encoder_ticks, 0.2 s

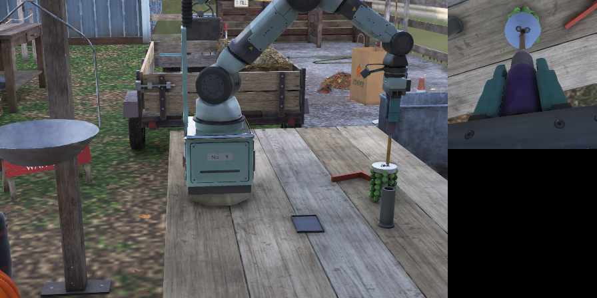R joints 21 37 21 89 -15 56 11, 526 -96 279, 0 0 -100, 12 99 0, 35. Camera -119 -1804 694, 7 96 -28, 100 -8 0
2292,2469,2288,3065,1879,2688,2177,35

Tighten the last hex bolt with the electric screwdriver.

2292,2473,2287,3064,1878,2687,2177,25
